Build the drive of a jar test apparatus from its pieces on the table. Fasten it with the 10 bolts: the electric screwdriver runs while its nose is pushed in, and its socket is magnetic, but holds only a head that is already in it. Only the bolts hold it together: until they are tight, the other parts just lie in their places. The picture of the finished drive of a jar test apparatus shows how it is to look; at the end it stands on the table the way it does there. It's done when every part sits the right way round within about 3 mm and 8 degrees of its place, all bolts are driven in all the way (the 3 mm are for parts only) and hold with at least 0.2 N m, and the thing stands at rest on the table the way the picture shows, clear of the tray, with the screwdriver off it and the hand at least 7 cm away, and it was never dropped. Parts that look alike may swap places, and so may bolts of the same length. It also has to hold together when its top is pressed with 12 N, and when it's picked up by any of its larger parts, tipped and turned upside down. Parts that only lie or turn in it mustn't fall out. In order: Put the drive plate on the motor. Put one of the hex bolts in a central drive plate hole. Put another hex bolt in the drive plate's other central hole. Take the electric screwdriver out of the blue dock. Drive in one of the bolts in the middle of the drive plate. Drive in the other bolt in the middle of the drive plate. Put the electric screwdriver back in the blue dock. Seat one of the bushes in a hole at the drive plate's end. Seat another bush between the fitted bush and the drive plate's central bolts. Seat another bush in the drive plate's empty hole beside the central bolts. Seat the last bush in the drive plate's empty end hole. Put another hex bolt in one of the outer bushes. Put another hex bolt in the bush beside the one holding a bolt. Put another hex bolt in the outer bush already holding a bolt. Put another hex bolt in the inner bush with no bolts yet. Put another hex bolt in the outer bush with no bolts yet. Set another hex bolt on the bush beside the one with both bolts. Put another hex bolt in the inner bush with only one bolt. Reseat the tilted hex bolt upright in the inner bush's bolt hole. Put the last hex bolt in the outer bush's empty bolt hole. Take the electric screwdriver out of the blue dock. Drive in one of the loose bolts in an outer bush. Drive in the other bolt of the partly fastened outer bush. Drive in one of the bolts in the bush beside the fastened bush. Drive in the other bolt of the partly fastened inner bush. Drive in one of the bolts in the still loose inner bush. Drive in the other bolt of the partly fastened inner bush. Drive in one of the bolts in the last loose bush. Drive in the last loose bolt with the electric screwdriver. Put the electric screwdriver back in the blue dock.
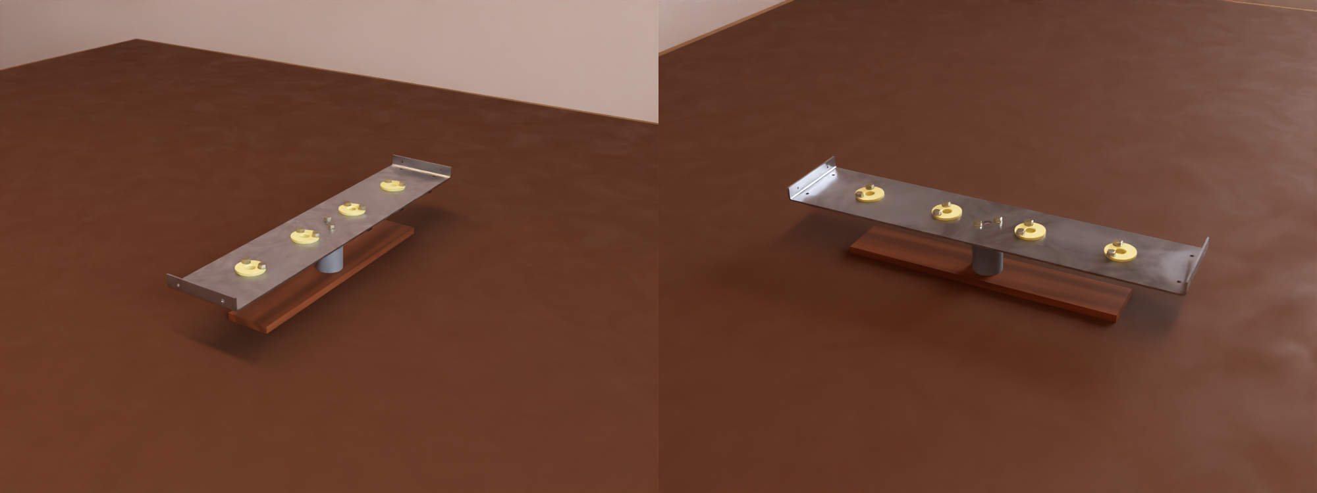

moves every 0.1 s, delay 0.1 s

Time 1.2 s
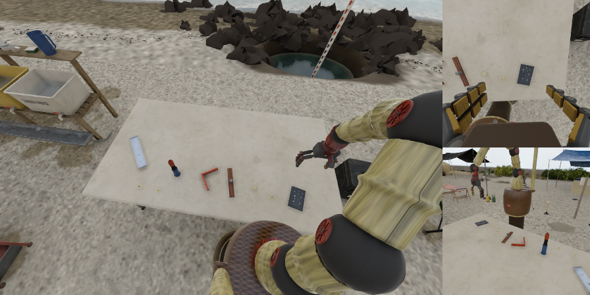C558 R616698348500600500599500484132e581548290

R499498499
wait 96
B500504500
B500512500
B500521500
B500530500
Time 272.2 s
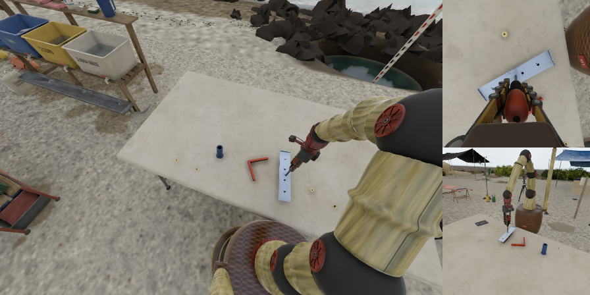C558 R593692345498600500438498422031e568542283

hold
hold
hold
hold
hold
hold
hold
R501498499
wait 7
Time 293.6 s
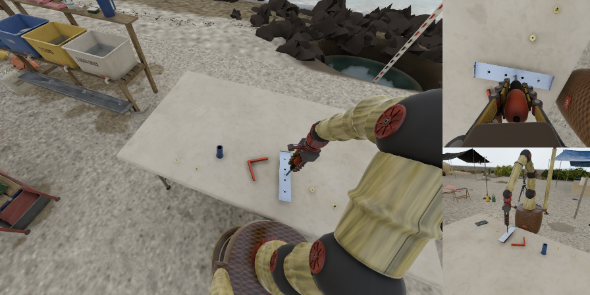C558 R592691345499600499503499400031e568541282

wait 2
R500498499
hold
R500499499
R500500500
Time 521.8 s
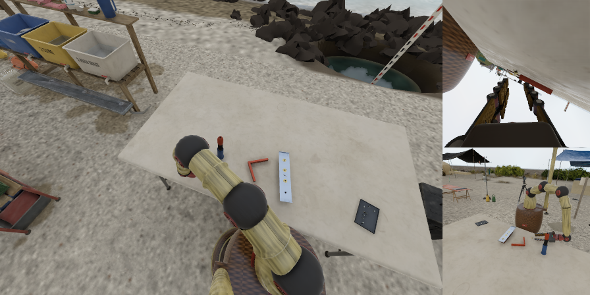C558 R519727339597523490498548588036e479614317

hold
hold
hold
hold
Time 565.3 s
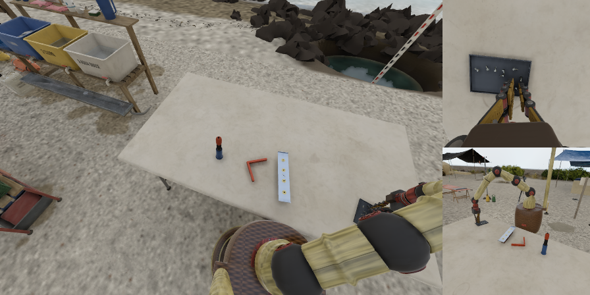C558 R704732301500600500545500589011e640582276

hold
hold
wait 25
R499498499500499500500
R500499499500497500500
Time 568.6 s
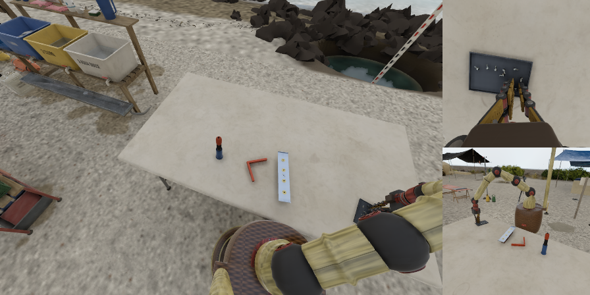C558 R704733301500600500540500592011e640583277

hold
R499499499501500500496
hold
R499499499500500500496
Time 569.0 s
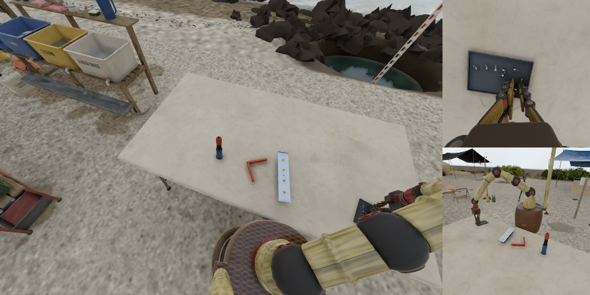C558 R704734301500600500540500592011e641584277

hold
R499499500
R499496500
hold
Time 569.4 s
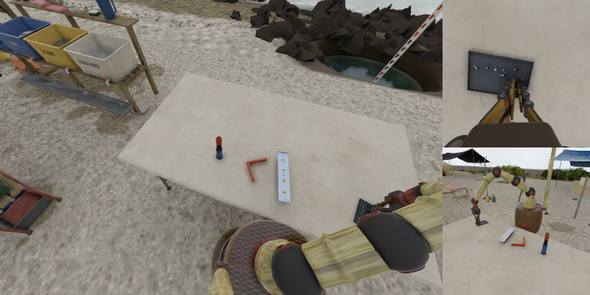C558 R704734301500600500540500592006e641584277

R499499499
R499501499
hold
hold
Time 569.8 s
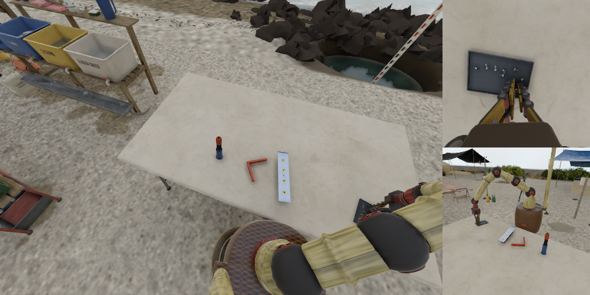C558 R704734301500600500540500592006e641584277

hold
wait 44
R499496500500501500500
R498490501500504500500
R497487503500508499500
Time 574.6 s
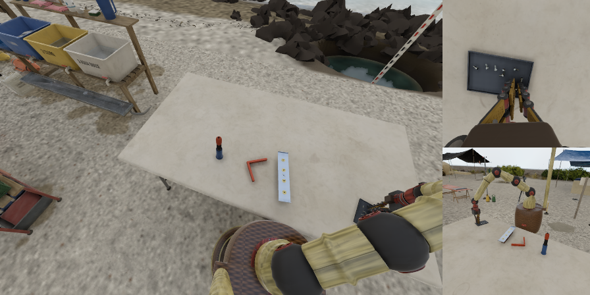C558 R704734301500600500540500592006e641584277

R495490506500513499500
R494496508500517500500
R494497509500519500500
R494498508500519500500
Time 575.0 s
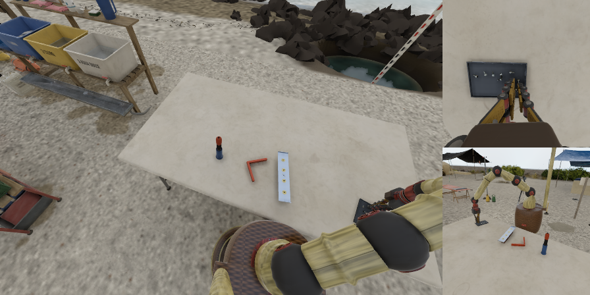C558 R703731304500600500556500583006e639581278

R494498507501518500500
R494498507501518500500
R494497508500518500500
R495497508500518500500
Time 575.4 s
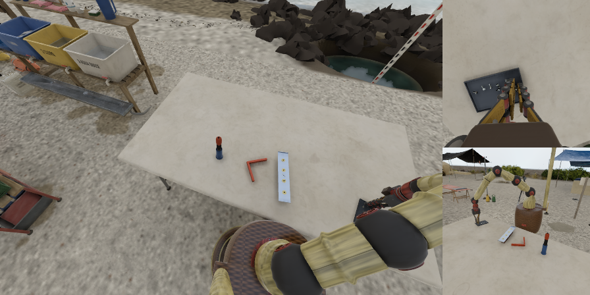C558 R700731307500600500576500565006e638581280

R495498507500518500500
R495498507500518500500
R494498508500518500500
R494498508501518500500
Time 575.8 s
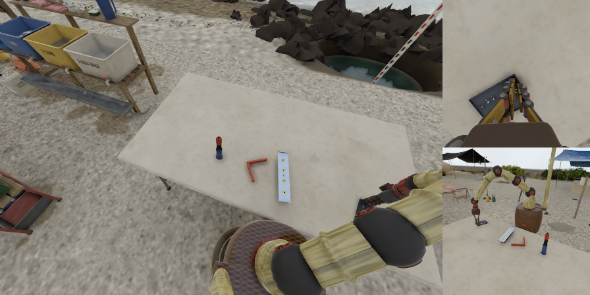C558 R698730311500600500591500542006e637580282

R493499508501519500500
R494499507500519500500
R494499507500518500500
R495500507500516500500
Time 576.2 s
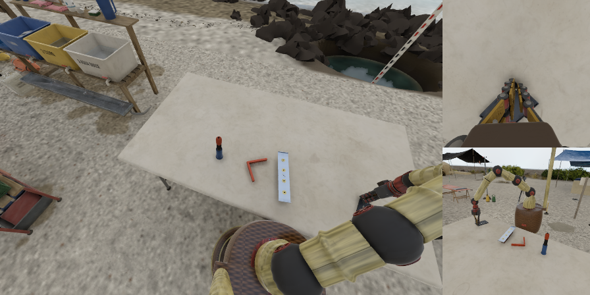C558 R696731315500600500599500515006e635580284

R495501506500513500500
R497502504500509500500
R498504501
R498503499
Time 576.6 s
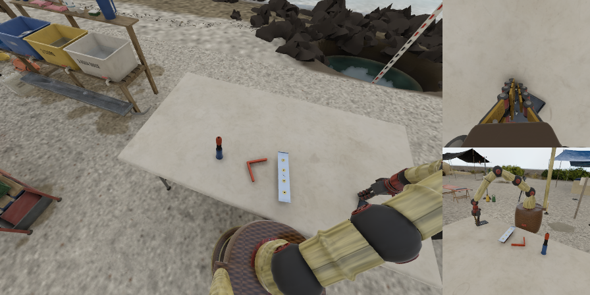C558 R694732317500600500600500495006e635581286

R498501499
R499498499500501500500
hold
hold
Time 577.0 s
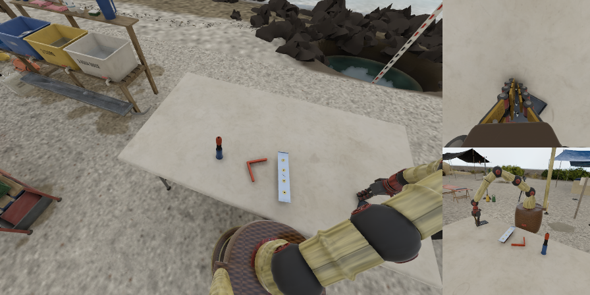C558 R694733317500600500600500494006e635582286

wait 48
R499498500
hold
hold
hold
hold
hold
hold
hold
hold
hold
hold
hold
hold
hold
hold
hold
hold
hold
R499497500
hold
hold
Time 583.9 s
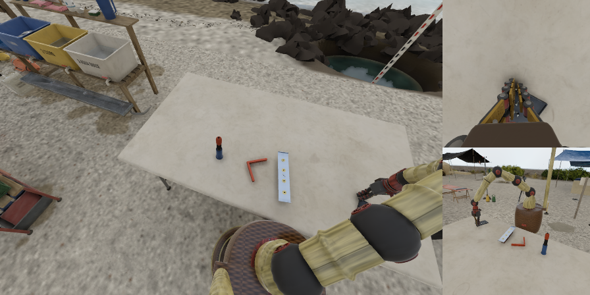C558 R694733318499600500600501494006e635582286

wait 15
R499498499500500500504
hold
hold
hold
hold
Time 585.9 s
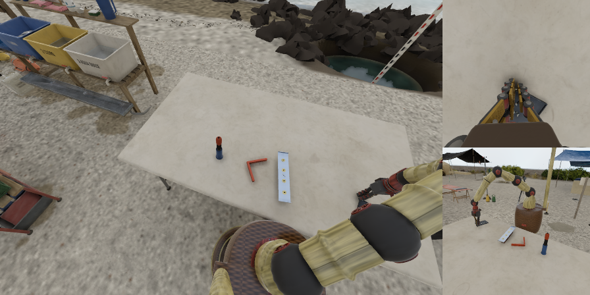C558 R694733318499600500600501494009e635582286

hold
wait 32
R499497499500499500503
R499494499498499499500
R499491499495498499500
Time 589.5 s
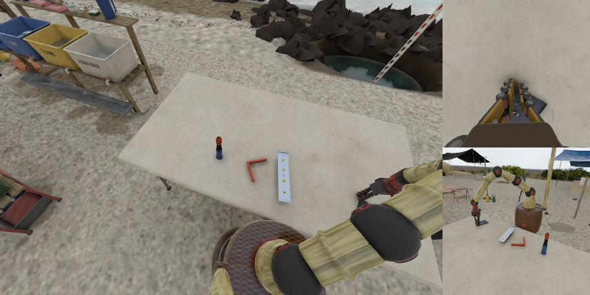C558 R694732318499600499600501495010e635582286

R499492499490495498500
R499496499486494498500
R499498499484493498500
R499498498483493498500
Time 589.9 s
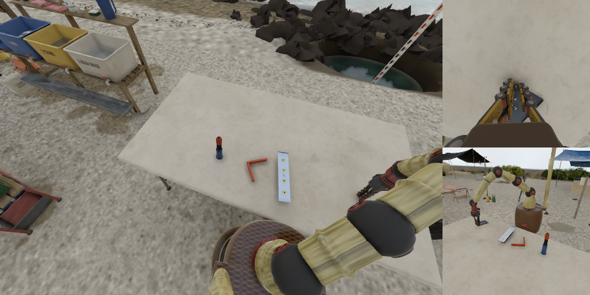C558 R694730317502599484600498501013e633582291

R499497498482493498500
R499498499482493498500
R500498499483493498500
R500499498484494499500
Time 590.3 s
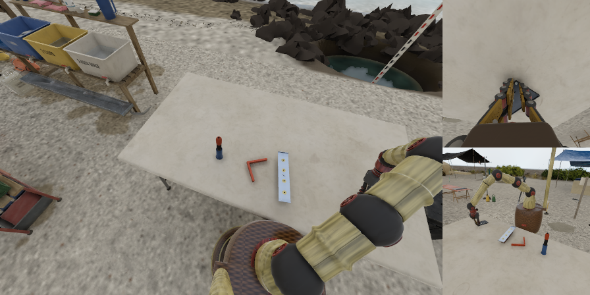C558 R694730316507592460599497512013e631589299

R499499498487495499500
R499501498491497500500
R499503499495498500500
R499504499
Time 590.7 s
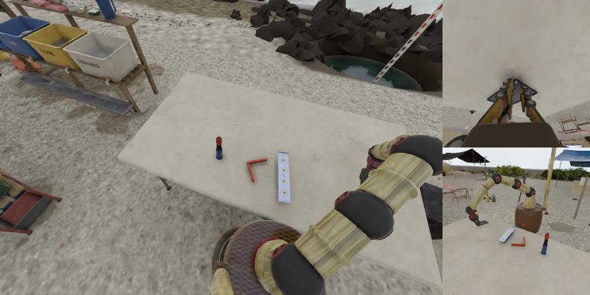C558 R694731315510584446598500519013e630596306

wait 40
R499499499
hold
hold
hold
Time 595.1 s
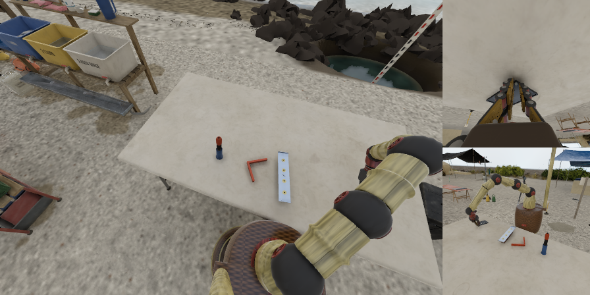C558 R694732316511583446598500519013e630598307

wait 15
R499500499500501499487
hold
R499500499500500500500
hold
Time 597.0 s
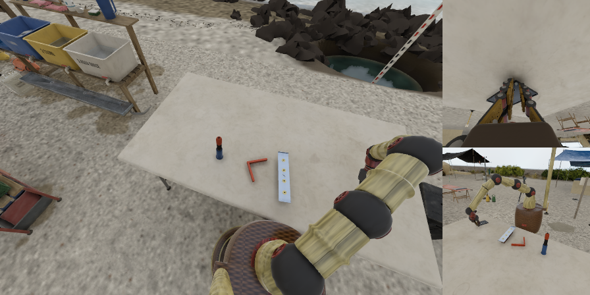C558 R694732316511583446598500519012e631598307

hold
R500499499
hold
hold
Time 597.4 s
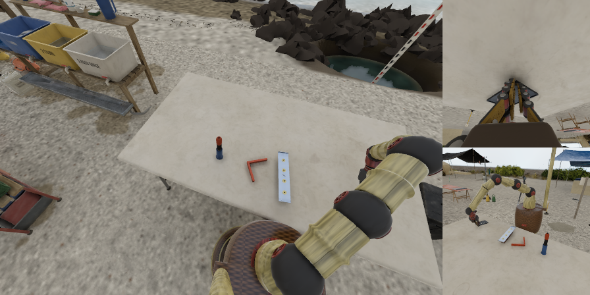C558 R694732316510583446598500519006e631599307

hold
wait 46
R499497499
R498490499
R495482501501500500500
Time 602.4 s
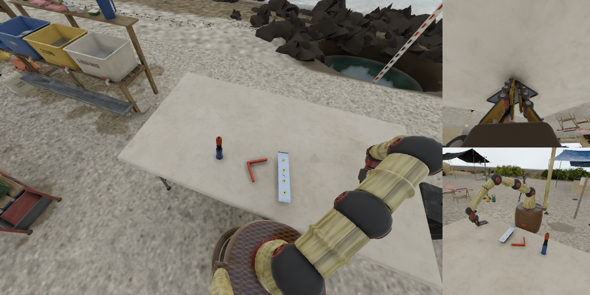C558 R694732316511583446598500519006e630598307

R486479507503500500500
R477480512504500501500
R468484518505500501500
R463487521506501502500
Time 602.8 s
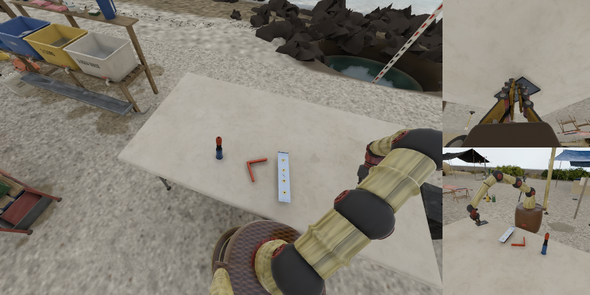C558 R687724319511586449598499519006e626590306

R459489523507500502500
R456490524507500502500
R454491525508501502500
R454492525508501502500
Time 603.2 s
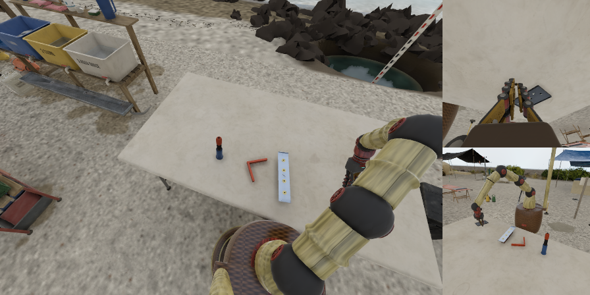C558 R670721329509590458598499519006e617580308

R453492525508500503500
R453492525508500503500
R454493526508500503500
R454495526508500502500
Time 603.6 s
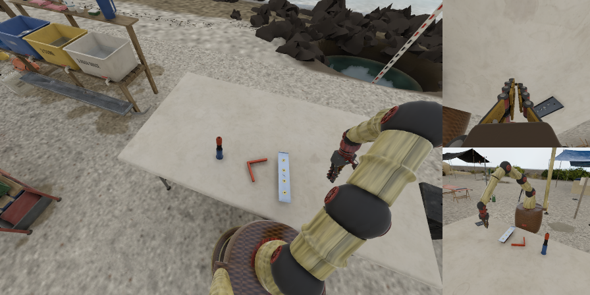C558 R650718340507595469598499519006e606571310

R453495526508501502500
R453493525508501503500
R452493525509500503500
R452495526509500502500
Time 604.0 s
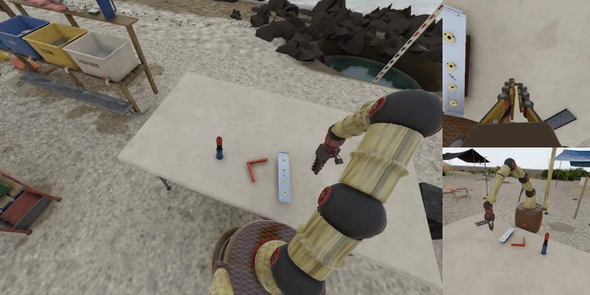C558 R631716351504598479598500519006e596565311

R454495525508500502500e479492509
R457495524507500503500
R460496523507500502500
R462499519507500502500
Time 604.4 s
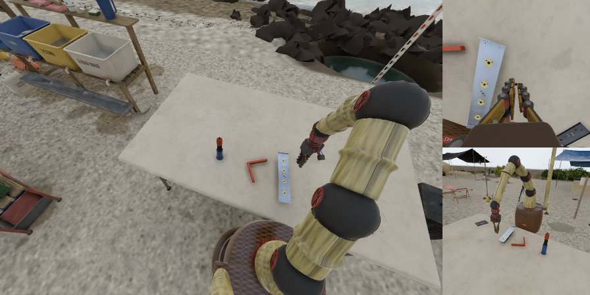C558 R612716362502599490598500519006e586561313

R467499516506500502500
R473501513505500502500
R480505510
R487508506502500501500
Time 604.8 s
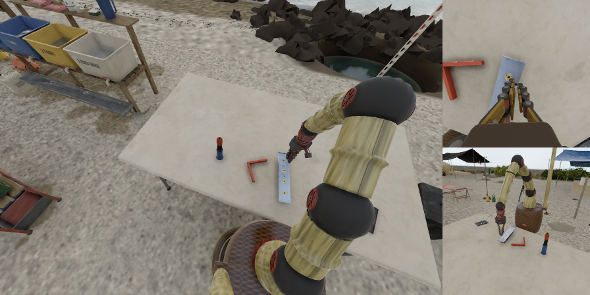C558 R599717368501600497598500519006e579560314

R494509503
R498508500
R500504499501500500500
hold
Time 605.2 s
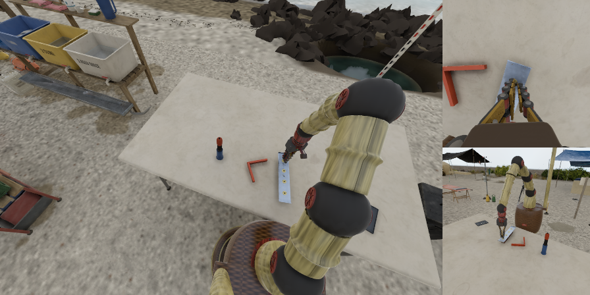C558 R597721369500600498598500519006e578563317

hold
hold
hold
hold
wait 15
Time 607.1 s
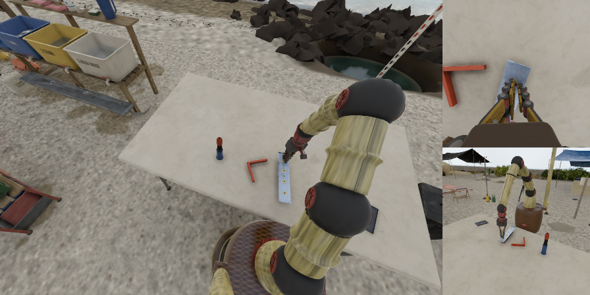C558 R597721369500600499598500519006e578563317

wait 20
R499499499500500501500
R500500499501501505500
R502501499501502508500
R502502499501502506500
R501502499
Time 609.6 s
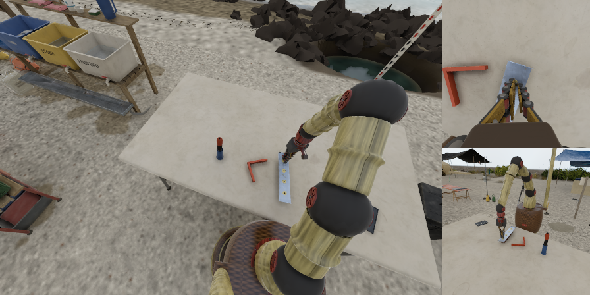C558 R597722369494600499598506518006e581564317

hold
R499498500
hold
R499499500
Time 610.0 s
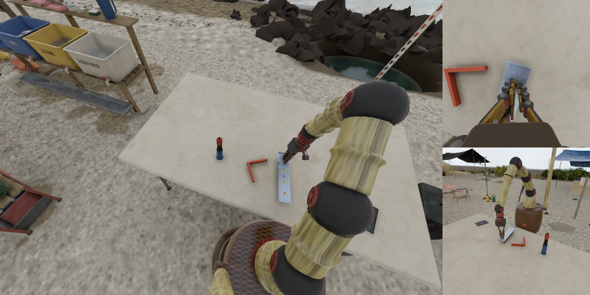C558 R597723370492600500598508517006e582564317

R500499500502500501500
R500499499504500501500
R500499497508499502500
R500500497510499502500
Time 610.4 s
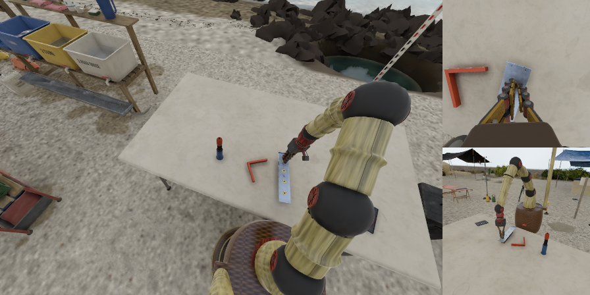C558 R597723370491600502598508517006e582564316

R501499497
R501499498502500501500
hold
hold
